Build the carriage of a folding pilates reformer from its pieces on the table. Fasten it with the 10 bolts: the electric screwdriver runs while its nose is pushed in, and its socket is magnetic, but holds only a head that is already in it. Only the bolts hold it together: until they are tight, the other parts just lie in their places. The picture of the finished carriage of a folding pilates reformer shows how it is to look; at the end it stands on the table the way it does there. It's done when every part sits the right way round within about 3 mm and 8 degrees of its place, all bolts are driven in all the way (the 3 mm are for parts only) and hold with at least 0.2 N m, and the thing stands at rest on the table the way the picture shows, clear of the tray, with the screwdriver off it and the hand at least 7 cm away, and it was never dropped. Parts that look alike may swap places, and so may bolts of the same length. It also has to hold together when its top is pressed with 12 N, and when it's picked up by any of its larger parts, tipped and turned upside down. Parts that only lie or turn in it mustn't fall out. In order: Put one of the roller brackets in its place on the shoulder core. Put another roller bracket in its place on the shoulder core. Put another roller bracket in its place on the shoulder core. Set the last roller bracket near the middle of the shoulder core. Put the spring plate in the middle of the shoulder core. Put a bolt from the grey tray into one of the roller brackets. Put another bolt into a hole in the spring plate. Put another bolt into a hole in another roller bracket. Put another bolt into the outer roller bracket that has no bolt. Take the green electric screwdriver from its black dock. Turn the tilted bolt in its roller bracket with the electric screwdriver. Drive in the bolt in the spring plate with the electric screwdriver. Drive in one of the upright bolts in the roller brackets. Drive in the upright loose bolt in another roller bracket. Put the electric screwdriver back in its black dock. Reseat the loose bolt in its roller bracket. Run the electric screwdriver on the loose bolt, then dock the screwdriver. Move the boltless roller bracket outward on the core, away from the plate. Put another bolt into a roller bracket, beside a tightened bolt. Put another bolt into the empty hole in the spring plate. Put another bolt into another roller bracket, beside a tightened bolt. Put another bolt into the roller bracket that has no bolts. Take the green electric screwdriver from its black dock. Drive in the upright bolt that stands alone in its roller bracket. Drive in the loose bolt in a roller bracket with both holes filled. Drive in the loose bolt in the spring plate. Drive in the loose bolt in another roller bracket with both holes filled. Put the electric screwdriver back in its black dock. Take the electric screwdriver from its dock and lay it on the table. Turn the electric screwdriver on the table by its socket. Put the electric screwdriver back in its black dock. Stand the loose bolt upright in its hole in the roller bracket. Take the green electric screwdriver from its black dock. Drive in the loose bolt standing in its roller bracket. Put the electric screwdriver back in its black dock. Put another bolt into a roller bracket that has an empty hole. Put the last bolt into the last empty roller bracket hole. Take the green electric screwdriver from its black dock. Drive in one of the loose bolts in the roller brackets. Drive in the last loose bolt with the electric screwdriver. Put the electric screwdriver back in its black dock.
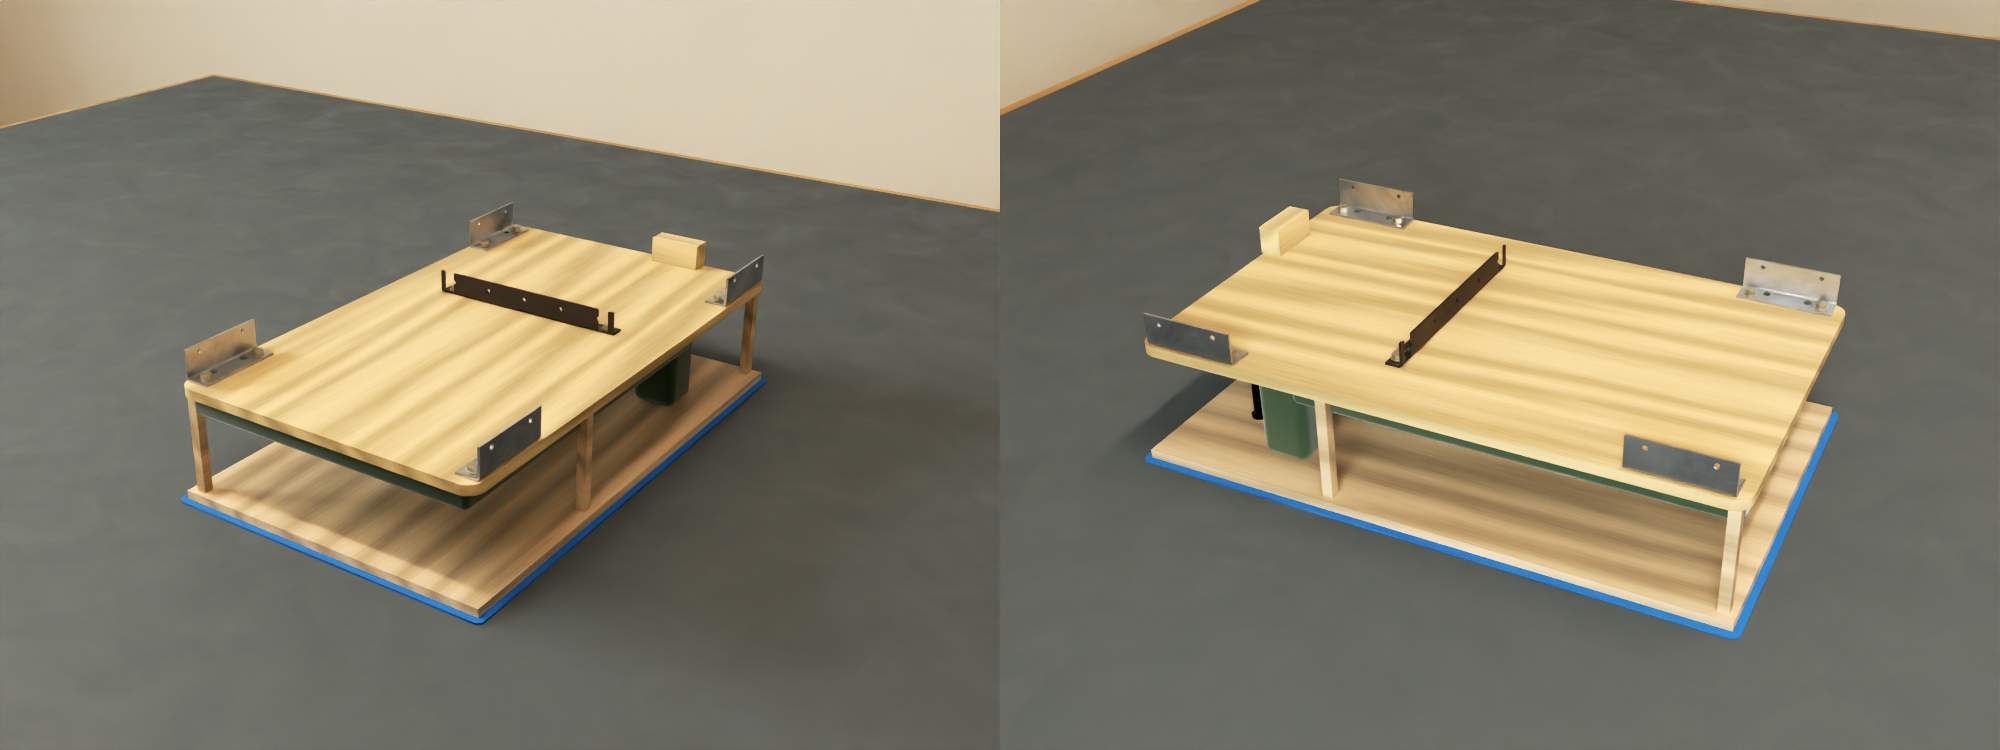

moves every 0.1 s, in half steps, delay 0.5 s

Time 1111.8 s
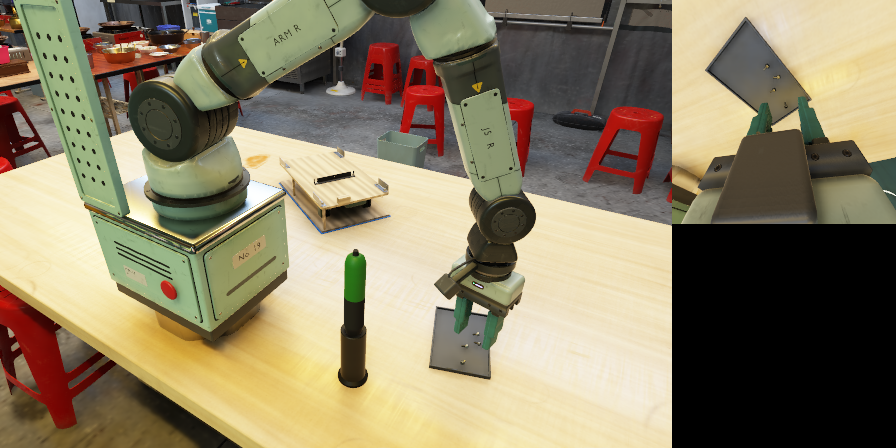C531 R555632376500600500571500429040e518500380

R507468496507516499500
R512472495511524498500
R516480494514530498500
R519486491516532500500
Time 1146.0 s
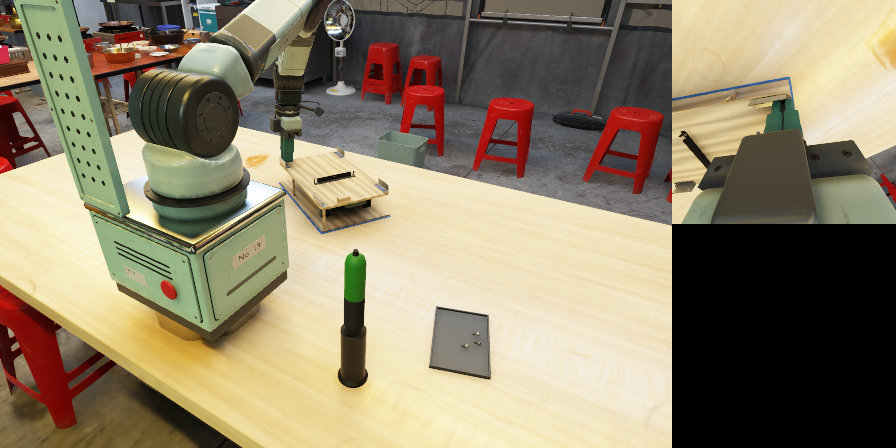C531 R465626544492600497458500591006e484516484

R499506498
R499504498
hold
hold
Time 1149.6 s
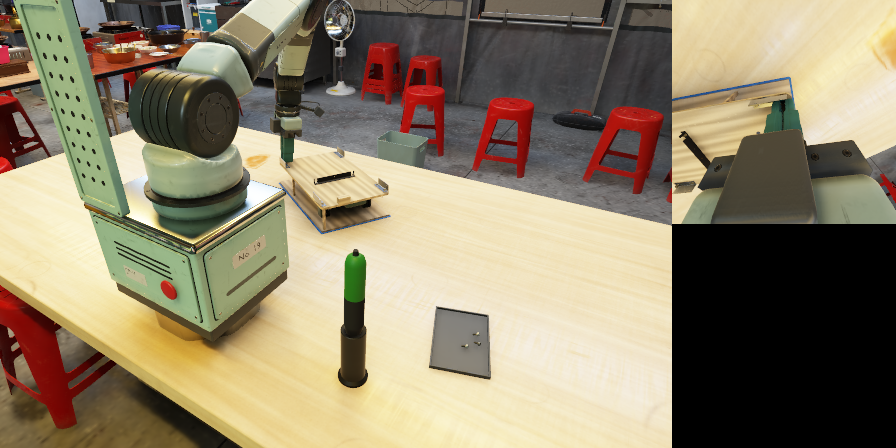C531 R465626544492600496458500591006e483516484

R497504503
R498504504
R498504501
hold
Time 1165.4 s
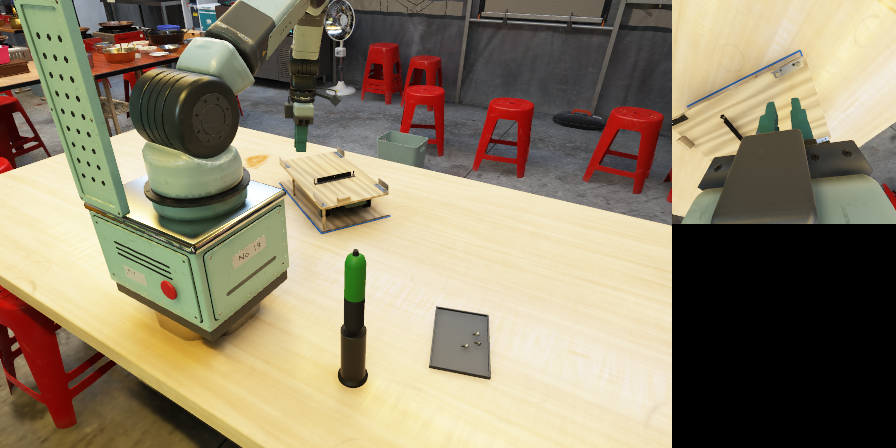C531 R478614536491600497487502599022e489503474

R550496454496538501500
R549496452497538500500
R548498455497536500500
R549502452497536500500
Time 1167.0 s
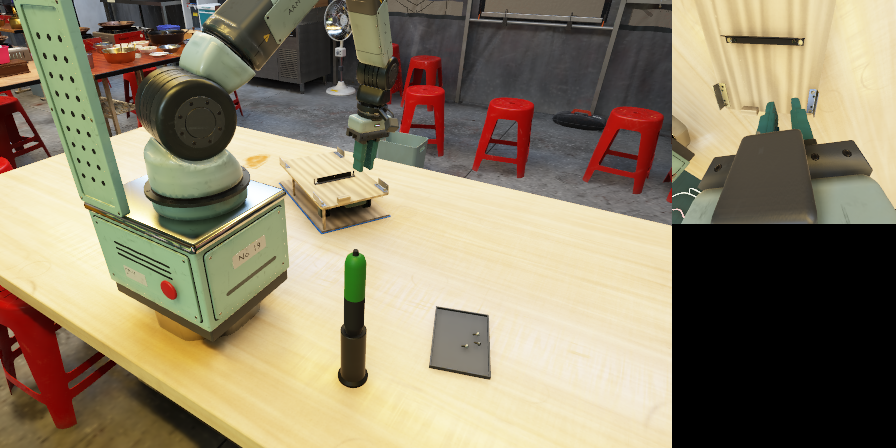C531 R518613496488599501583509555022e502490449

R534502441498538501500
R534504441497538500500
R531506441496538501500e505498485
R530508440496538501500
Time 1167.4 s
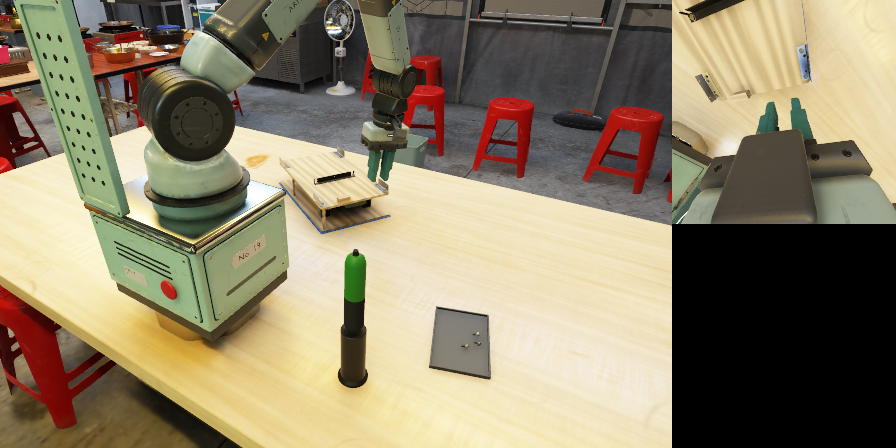C531 R526614484489599503595510530022e505489444

R527506439497538500500
R525506441497536500500
R525506441497536500500
R524508439497538500500
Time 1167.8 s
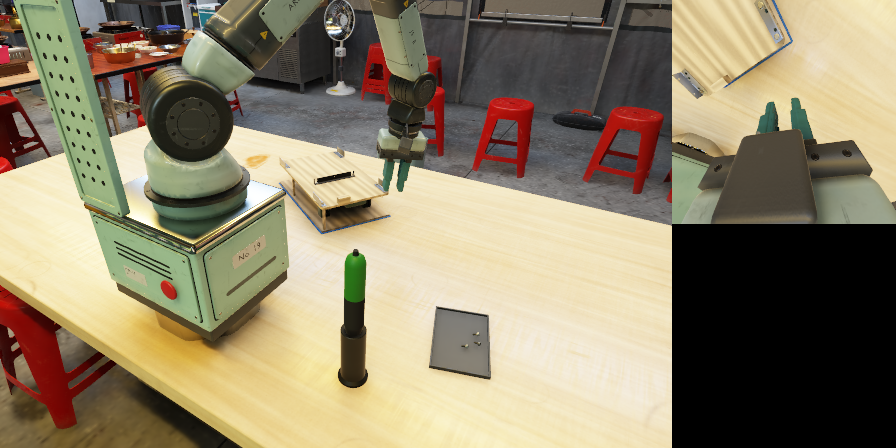C531 R534615472489599504599511502022e507488438

R522508441497538500500
R521510439497538500500
R520510438496538498500
R518508439497538500500
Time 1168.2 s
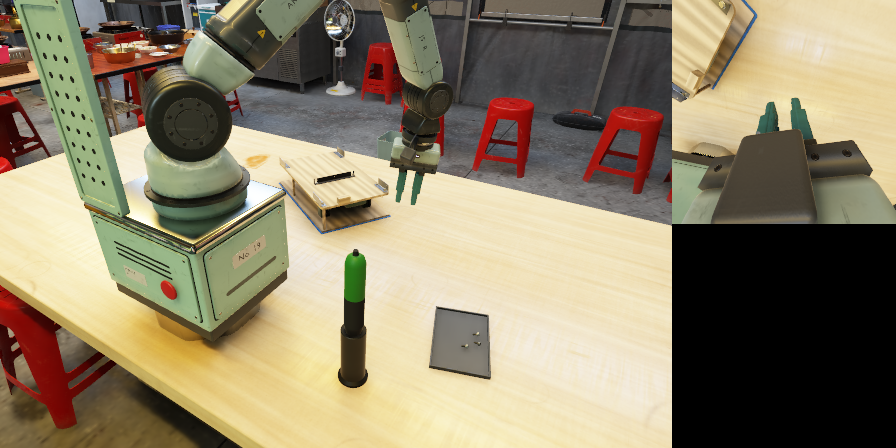C531 R539616460490599505596511475022e509488433

R517508440497538500500
R517508437497538500500
R514508440497538500500
R516508436497538500500
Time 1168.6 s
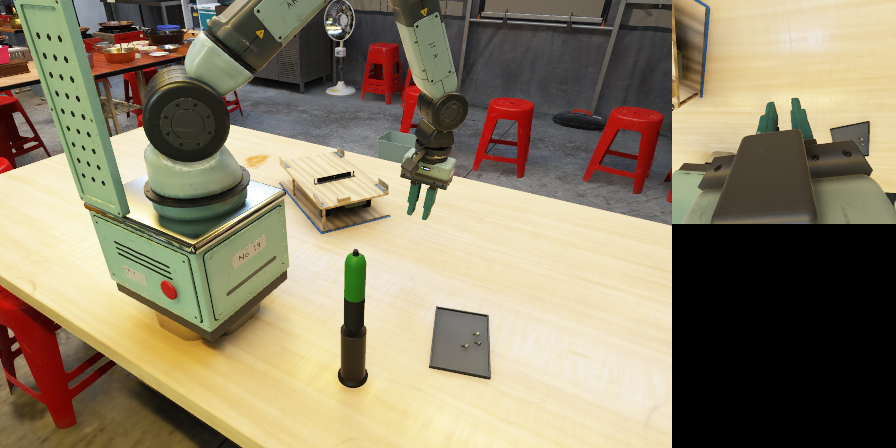C531 R544618447492600505586510449022e511489428

R514510437497538500500
R513512436496538498500
R509512431496540498500
R507512432497538500500
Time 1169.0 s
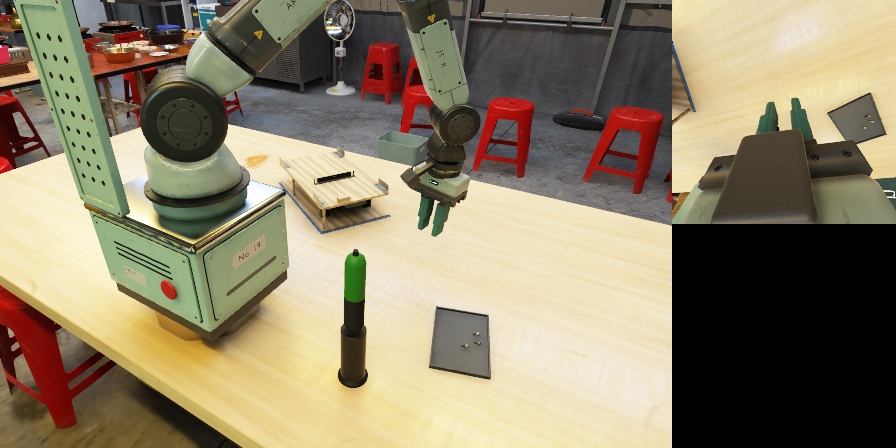C531 R548620434493600505569508428022e513489423

R507514432497538500500
R507516432497538500500
R503516434496540498500
R503516436497538497500
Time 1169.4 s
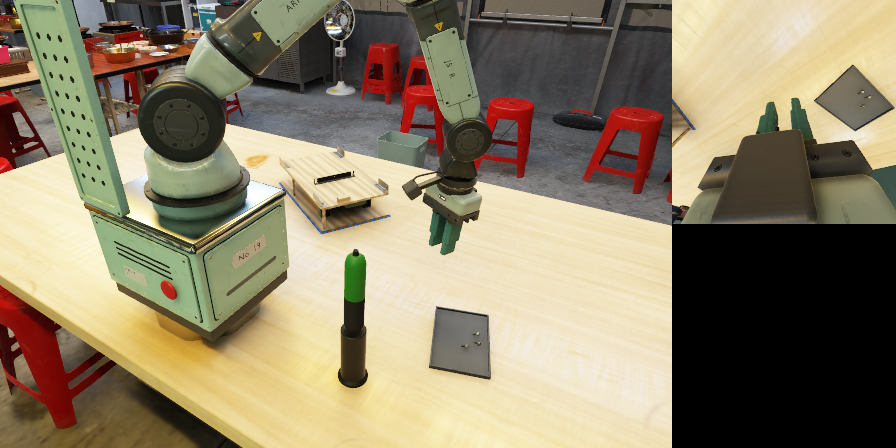C531 R551622421495600504546506411022e516491417

R503518436497538497500
R502518435497538500500
R501520438497538500500
R501524441496536498500
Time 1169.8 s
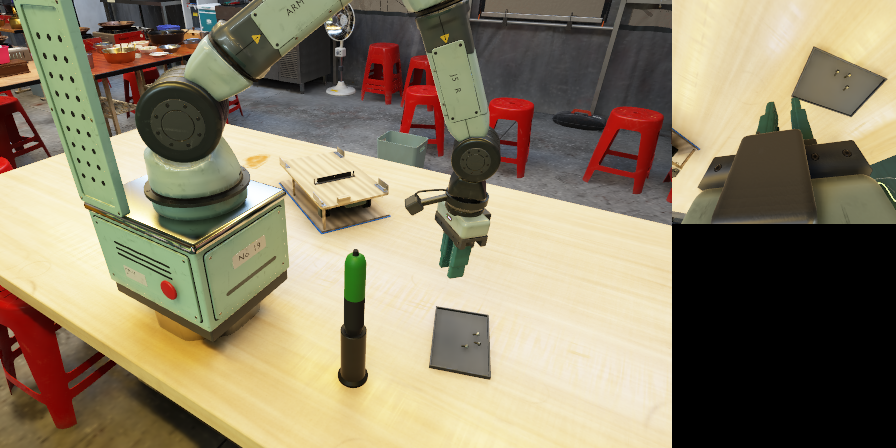C531 R552625407497600504519504402022e518493411

R498528446496534498500
R497528457497528500500
R498528470499520498500
R499524480499512498500
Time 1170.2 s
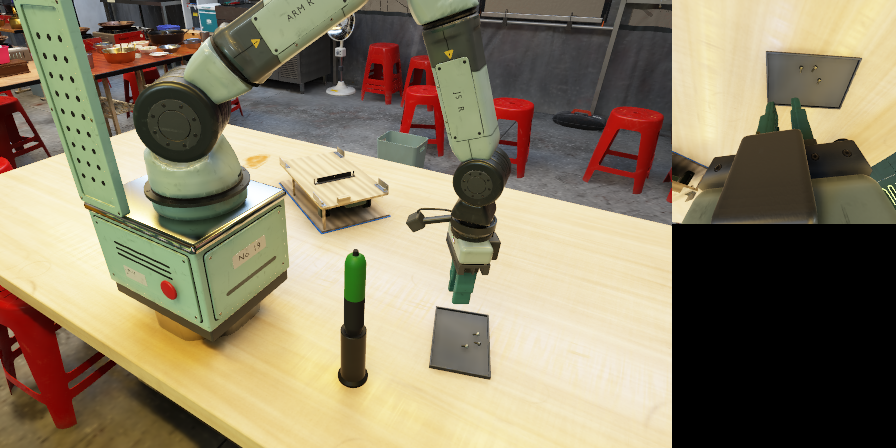C531 R553628393499600502491502400022e521497405

R498516489
R499510496500502500500
R500506500
hold
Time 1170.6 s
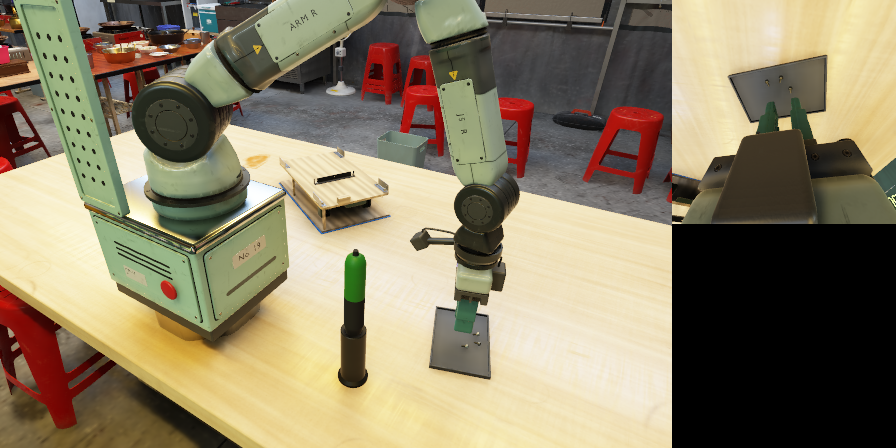C531 R552634383499600500469500405022e524502400

hold
hold
hold
hold
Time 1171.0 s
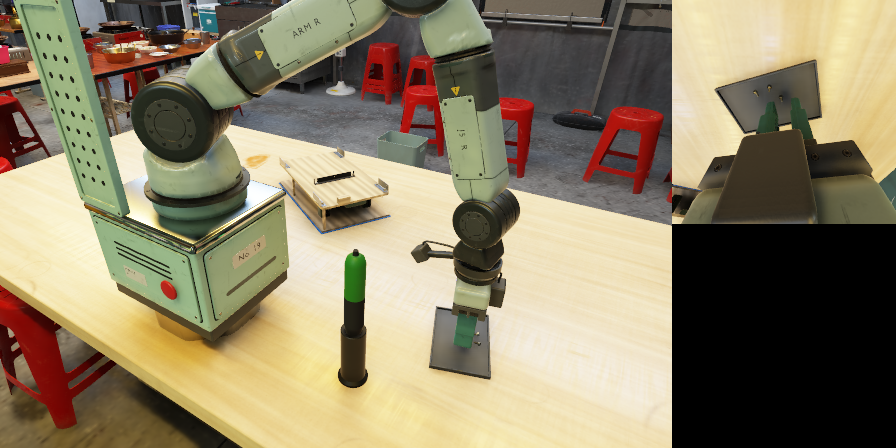C531 R552637381500600500465500406022e525504398

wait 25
R500502500500500500489
R498504501
R498504501
R498506501
R500510503
R500512503
R500512503
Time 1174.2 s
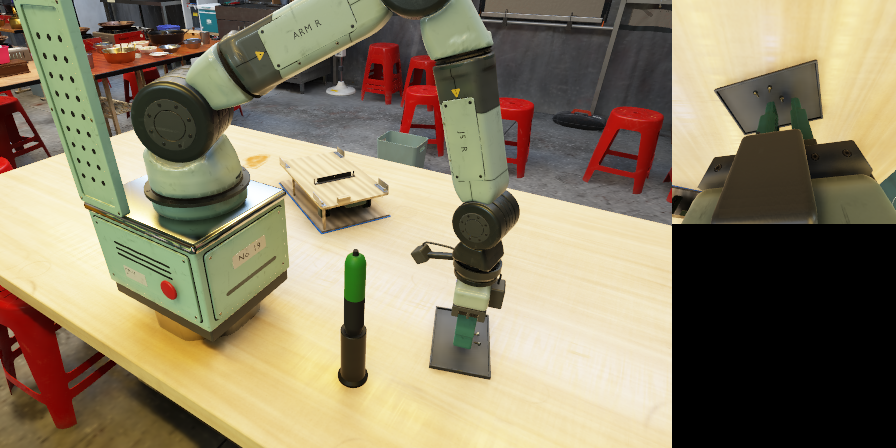C531 R552638381500600500465500406016e525504398

R498512501
R498512501
R500510500
hold
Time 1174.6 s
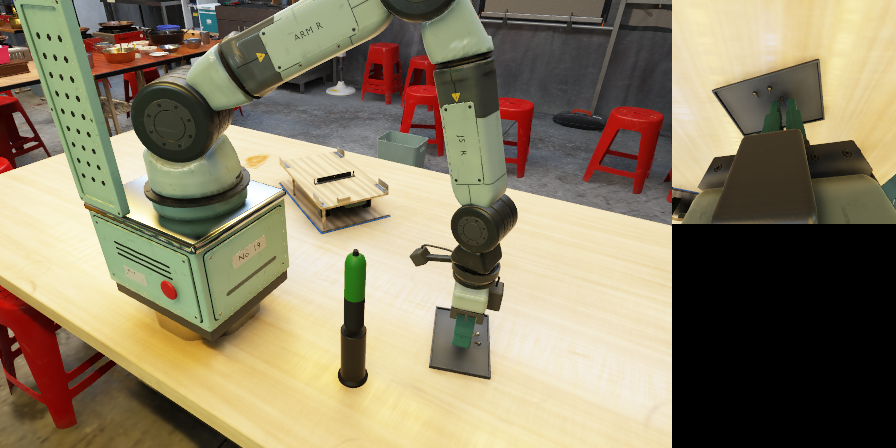C531 R552640382500600500465500406011e526506398

R500502500
R500500500500500500489
hold
hold
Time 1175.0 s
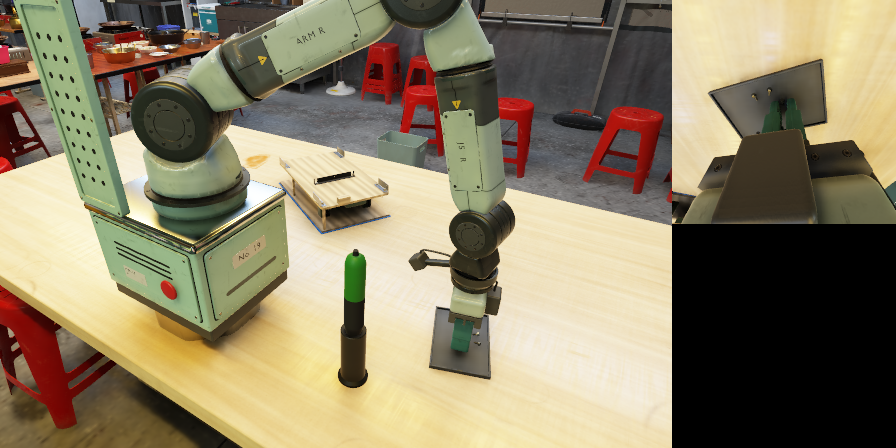C531 R552642382500600500465500406011e526507397

hold
hold
hold
hold
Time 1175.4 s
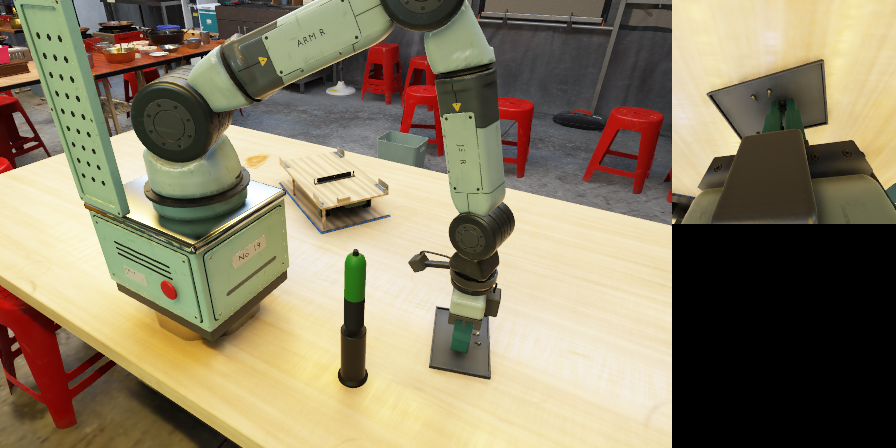C531 R552642382500600500465500406006e527508397

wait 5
R501498502
R501494502
R501490502500504500500
R500488500500510500500
R500490500500520500500
R500494503500528500500
R501498504500532500500
R501500502500536500500
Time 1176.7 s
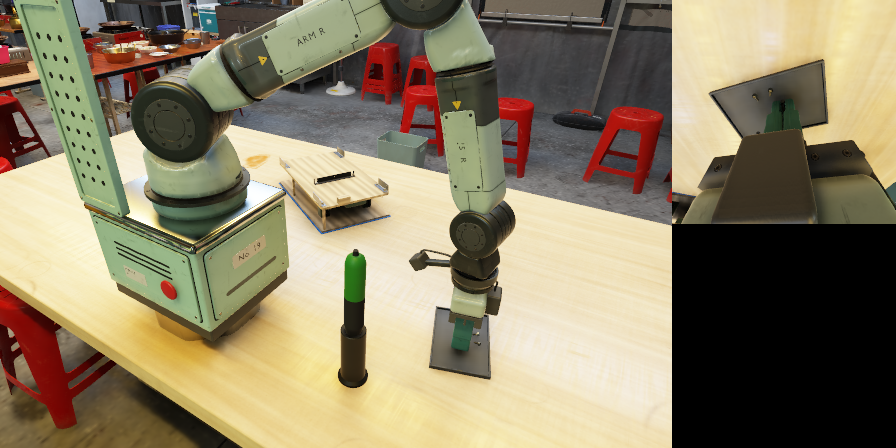C531 R552641382500600500464500407006e526507398

R503500500500536500500
R501500502500536500500
R501500502500536500500
R501502502500536500500
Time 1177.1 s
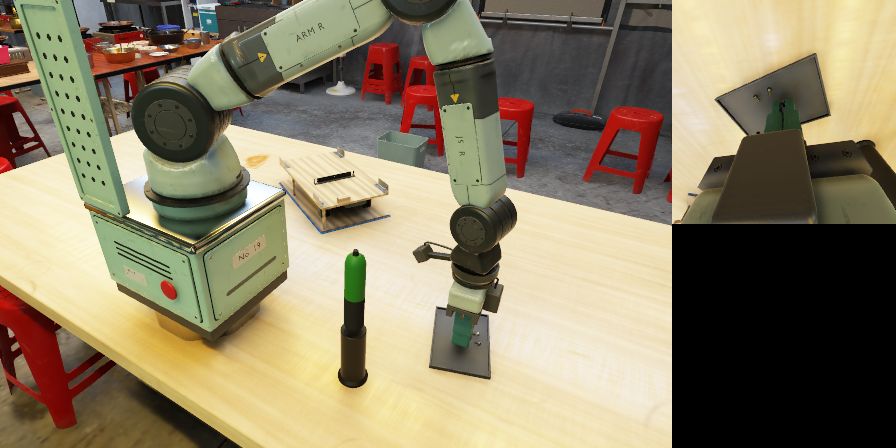C531 R552640383500600500448500415006e526506400

R503500500500536500500
R503500500500536500500
R501500502500534500500
R501500502500536500500
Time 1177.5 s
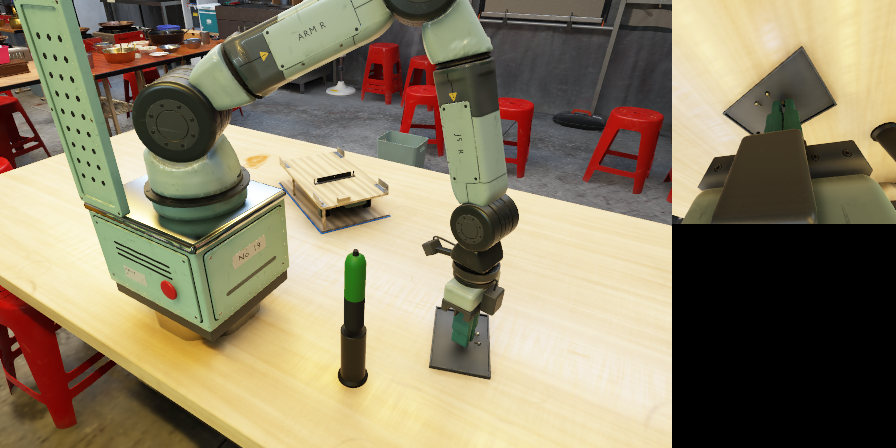C531 R552640383500600500427500431006e526506403

R501500502500536500500
R502498499500536500500
R502500499500532500500
R501504502500526500500
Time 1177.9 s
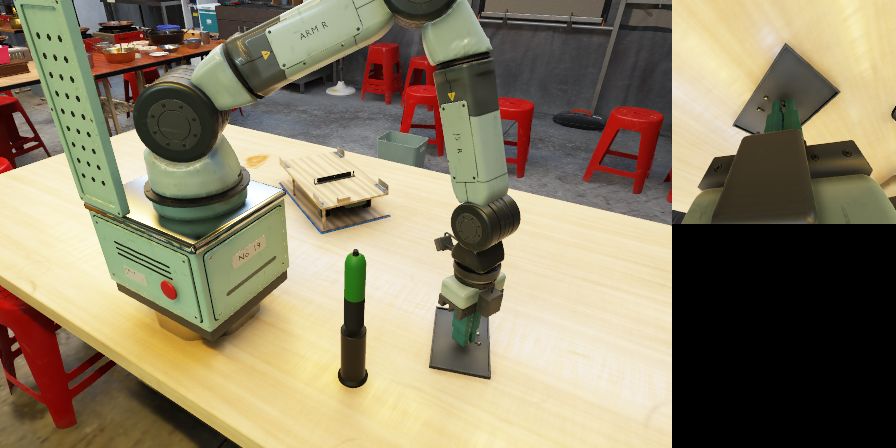C531 R553640383500600500412500452006e527507406

R500508500500516500500
R498510501
R500510500
R500508500499500498514
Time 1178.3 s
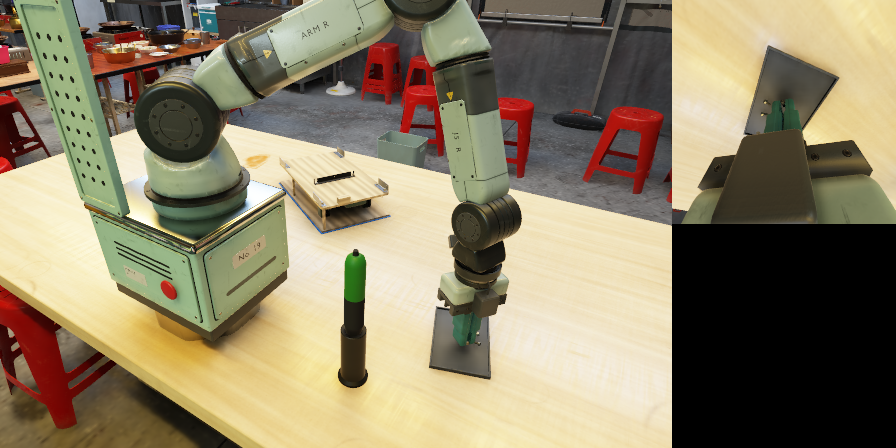C531 R553640383500600500403500476006e527508409

R500506500500500500505
R500502500500500500500
hold
hold
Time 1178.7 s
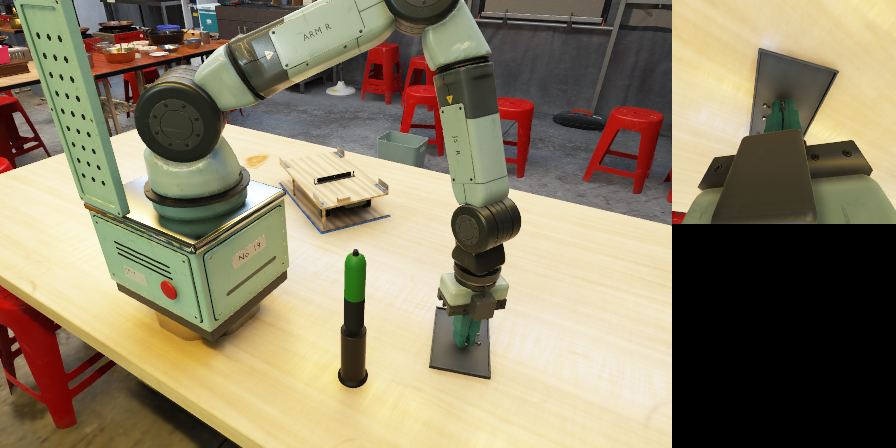C531 R553642383500600500401500483006e528510410

hold
hold
R500498500
R500492500500500500529
